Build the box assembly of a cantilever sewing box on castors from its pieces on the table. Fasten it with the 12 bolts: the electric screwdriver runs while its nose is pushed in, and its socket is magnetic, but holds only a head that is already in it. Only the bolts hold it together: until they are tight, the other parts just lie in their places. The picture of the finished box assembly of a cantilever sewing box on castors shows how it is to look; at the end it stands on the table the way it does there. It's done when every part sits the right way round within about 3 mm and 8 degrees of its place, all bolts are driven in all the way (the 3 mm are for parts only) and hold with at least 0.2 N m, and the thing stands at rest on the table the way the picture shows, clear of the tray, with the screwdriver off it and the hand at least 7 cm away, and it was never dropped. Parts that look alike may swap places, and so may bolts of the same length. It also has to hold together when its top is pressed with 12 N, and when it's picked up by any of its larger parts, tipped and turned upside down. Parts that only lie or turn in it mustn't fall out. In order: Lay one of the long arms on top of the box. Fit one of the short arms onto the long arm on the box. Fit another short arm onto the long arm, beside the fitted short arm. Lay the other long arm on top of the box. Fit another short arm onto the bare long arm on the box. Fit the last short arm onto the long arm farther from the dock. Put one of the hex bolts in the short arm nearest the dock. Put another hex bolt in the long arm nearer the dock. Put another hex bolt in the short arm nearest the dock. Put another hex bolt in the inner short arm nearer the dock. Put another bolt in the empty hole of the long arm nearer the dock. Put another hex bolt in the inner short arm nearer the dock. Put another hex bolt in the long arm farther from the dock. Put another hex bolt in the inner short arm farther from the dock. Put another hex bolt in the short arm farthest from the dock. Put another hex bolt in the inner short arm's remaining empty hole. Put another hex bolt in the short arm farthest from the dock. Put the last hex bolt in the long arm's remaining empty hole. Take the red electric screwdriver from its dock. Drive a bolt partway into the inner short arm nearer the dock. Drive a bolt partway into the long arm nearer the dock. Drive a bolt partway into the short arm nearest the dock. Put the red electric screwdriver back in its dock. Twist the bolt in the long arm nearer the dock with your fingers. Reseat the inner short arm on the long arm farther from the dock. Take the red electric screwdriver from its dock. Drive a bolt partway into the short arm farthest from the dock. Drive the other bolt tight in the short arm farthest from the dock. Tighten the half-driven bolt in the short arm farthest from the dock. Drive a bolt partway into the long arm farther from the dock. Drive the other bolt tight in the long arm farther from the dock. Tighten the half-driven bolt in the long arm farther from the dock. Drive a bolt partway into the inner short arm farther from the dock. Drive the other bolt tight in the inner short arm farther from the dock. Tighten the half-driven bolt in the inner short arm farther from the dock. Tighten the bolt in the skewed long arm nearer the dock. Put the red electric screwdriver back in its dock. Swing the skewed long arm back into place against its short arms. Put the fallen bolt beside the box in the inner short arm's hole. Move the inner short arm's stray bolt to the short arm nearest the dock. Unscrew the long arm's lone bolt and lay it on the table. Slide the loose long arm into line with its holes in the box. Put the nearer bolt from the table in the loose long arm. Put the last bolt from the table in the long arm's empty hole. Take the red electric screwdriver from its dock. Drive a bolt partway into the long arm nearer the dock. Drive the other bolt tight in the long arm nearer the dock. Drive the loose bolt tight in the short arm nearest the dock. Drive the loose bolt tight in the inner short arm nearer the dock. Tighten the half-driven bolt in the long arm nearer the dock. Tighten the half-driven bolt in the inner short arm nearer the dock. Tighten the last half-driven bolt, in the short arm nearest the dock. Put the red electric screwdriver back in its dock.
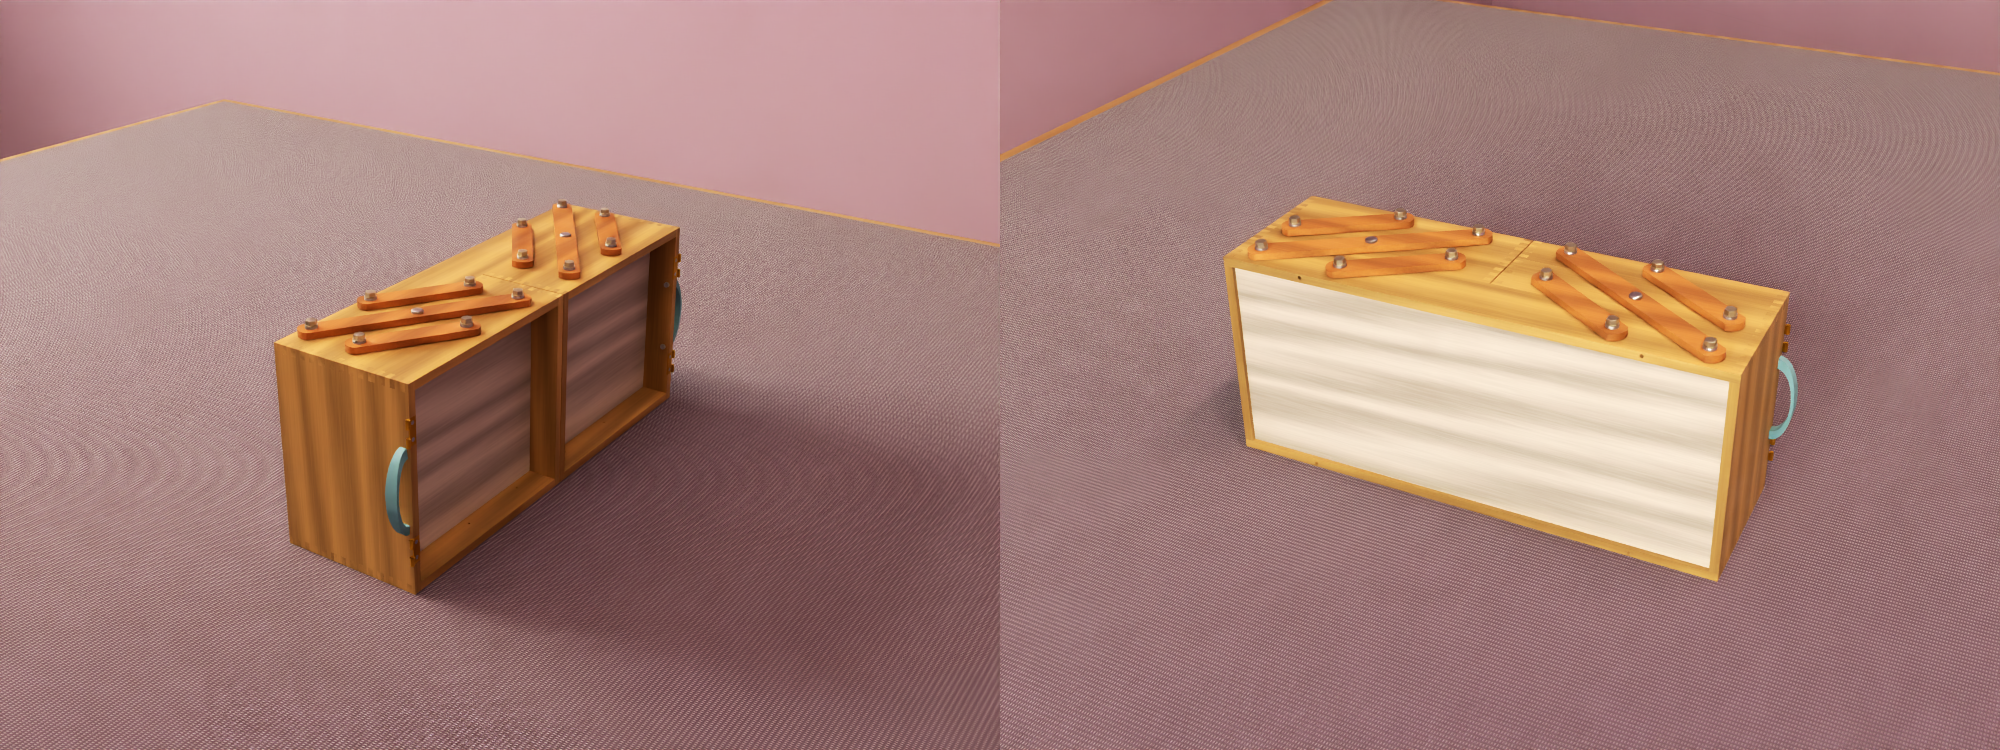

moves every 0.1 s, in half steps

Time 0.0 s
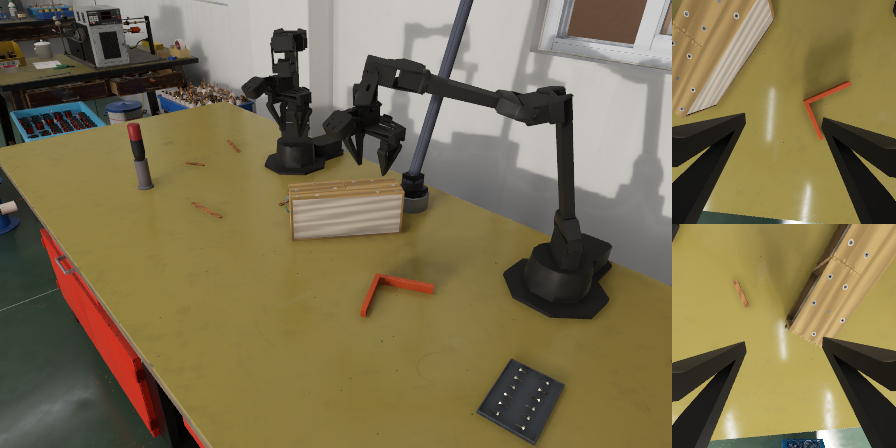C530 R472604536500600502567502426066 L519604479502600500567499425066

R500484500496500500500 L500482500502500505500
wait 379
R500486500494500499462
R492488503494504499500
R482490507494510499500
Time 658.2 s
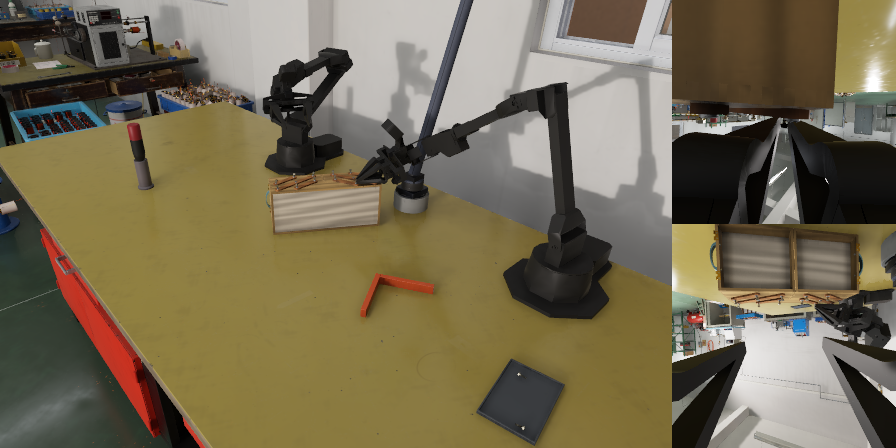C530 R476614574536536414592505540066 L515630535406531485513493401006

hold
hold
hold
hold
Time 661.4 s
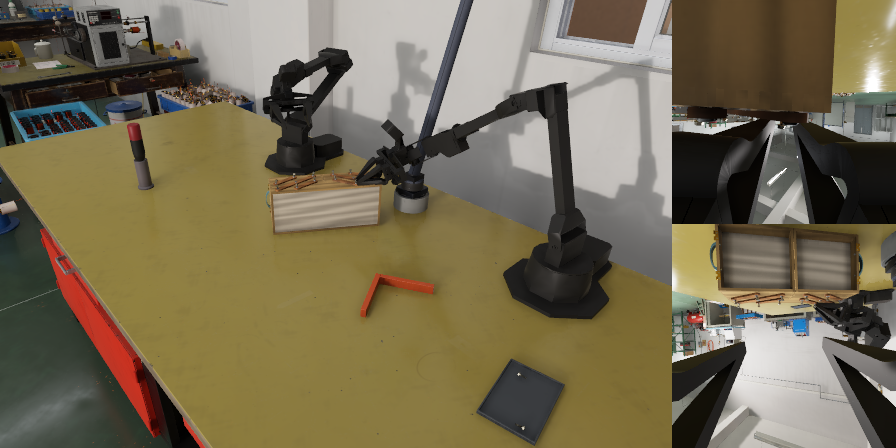C530 R476614574536536414592505540066 L515630534406531485514493401015

L517452506
L524444500501500503500
L530440487496496500496
L532444462485490493500
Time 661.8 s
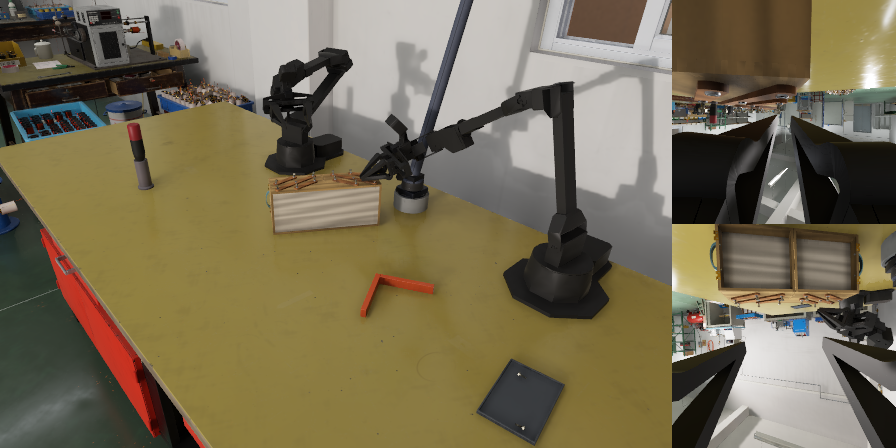C530 R476614574536536414592505540066 L518626533407532482515489402011

L535448437478484486500
L540456410469480477500
L545468389462474468500
L550480369459472460500
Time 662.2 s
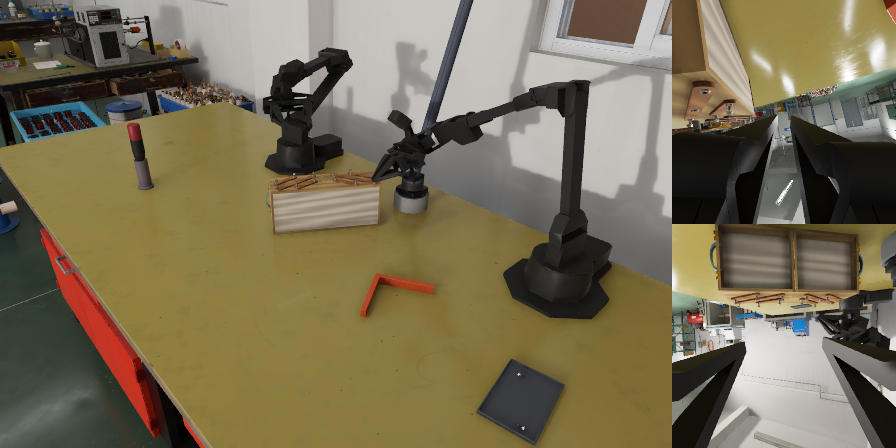C530 R476614574536536414592505540066 L524623520415539466521465409011

L552492354458472453500
L555498352462474448500
L559504353465478445500
L562508357471480443500
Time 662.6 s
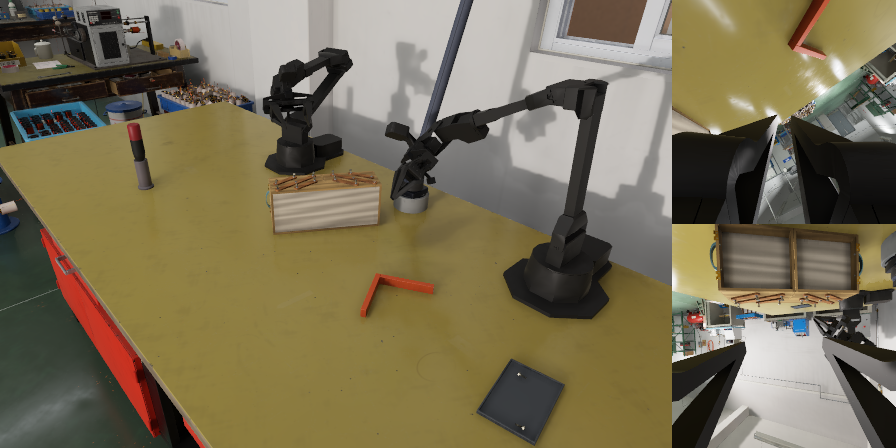C530 R476614574536536414592505540066 L533625498434552445516438423011

L563512359478484442500
L565516360483486440500
L562520361489488440500
L563520364493492442500
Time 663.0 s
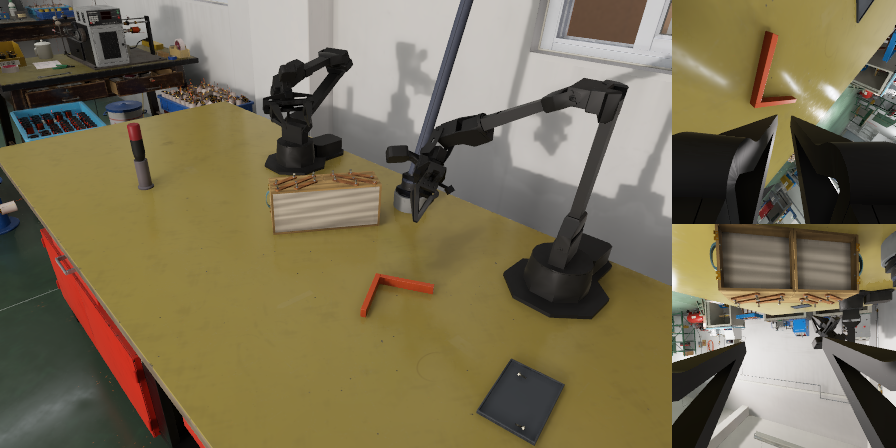C530 R476614574536536414592505540066 L541629479456562435499427431011

L562522366499494443500
L563522368505498445500
L564524371509500445500
L563526373514502449500
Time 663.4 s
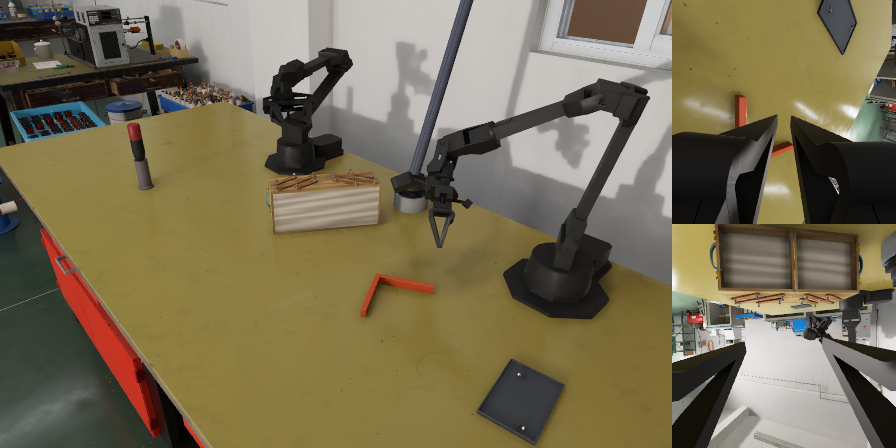C530 R476614574536536414592505540066 L553635455482574435471433432011

L562528376518502451500
L561528378520504454500
L561528378523506458500
L563528379527508464500
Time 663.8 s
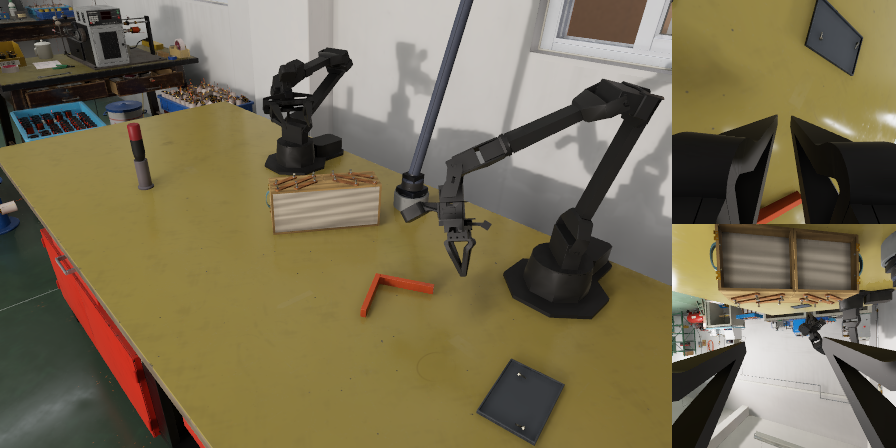C530 R476614574536536414592505540066 L562640436502582444451452428011

L565530380530510467500
L565530380532510473500
L563528379532512477500
L559530377532512482500
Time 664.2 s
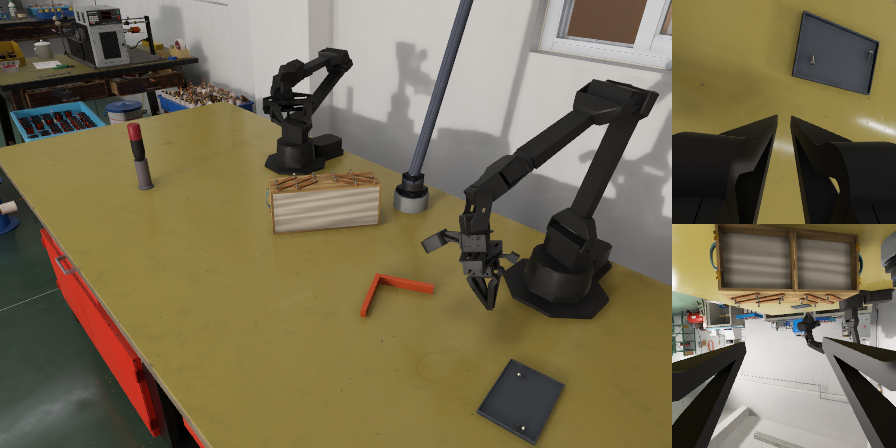C530 R476614574536536414592505540066 L574646417515590458437476426011

L552528379532512488500
L541528389529512493500
L533530405526510496500
L524534426518508499500
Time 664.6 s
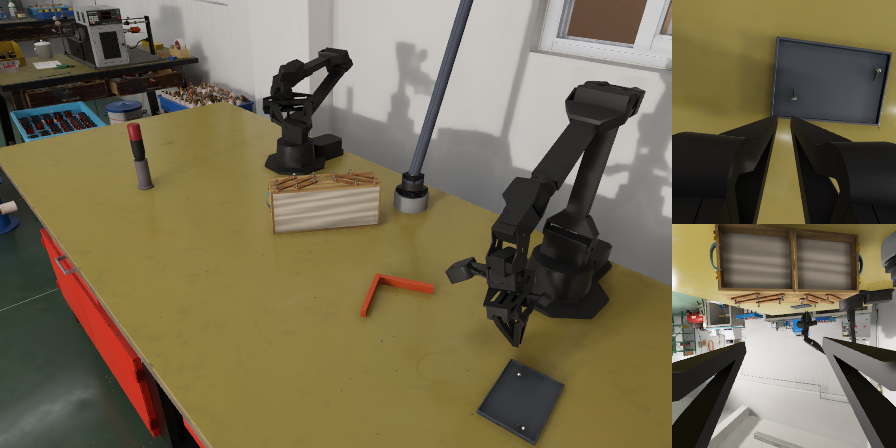C530 R476614574536536414592505540066 L582652401519595474431494428011

L516534444513506501500
L509532465508504501500
L505526485506502501500
L501518494
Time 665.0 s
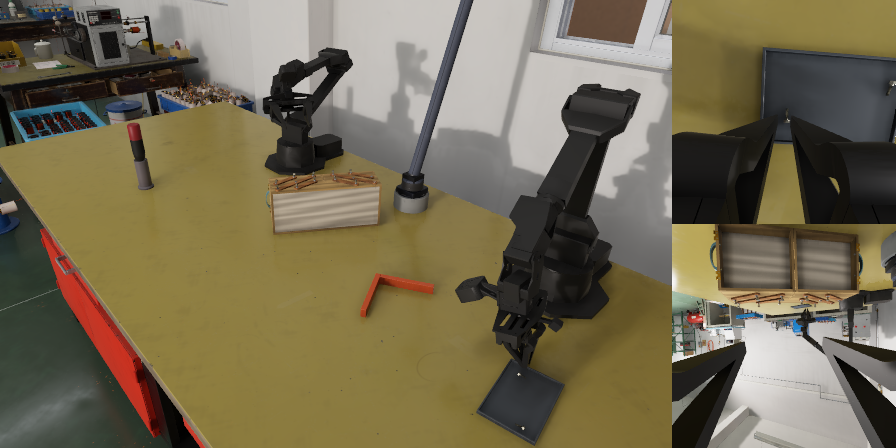C530 R476614574536536414592505540066 L584658397519596479429499430011

hold
hold
hold
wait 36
L499498497
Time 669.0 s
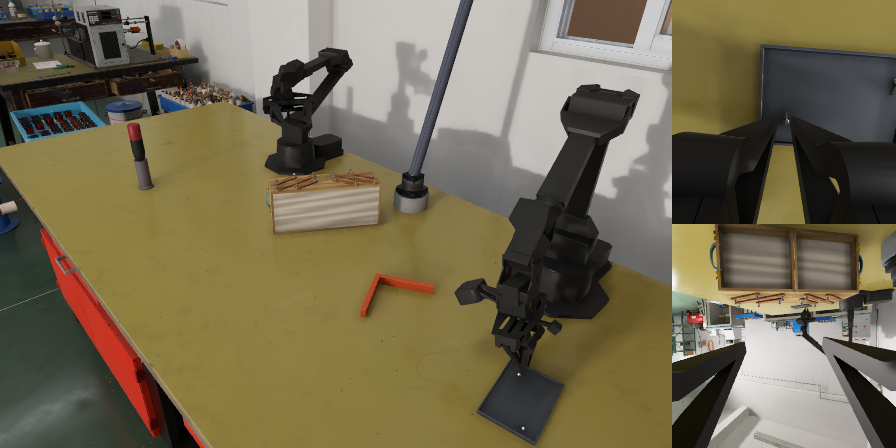C530 R476614574536536414592505540066 L584659396519596479429499430011

L496500494
L494506493497498501500
L493512497499496502500
L492514499
